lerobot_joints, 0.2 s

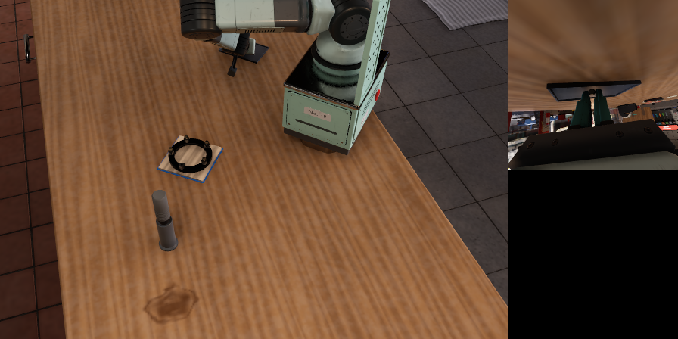R joints -38 83 -43 123 19 -16 79, 397 -211 783, 27 -70 -66, 94 35 0, 11. Camera -339 1163 1928, 30 -59 -75, -89 -45 0
{"j1.pos": -37.7, "j2.pos": 82.5, "j3.pos": -43.3, "j4.pos": 122.8, "j5.pos": 18.8, "j6.pos": -16.1, "j7.pos": 79.0, "grip.pos": 11}

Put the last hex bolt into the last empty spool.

{"j1.pos": -37.4, "j2.pos": 82.3, "j3.pos": -43.0, "j4.pos": 122.7, "j5.pos": 19.3, "j6.pos": -16.2, "j7.pos": 78.2, "grip.pos": 0}
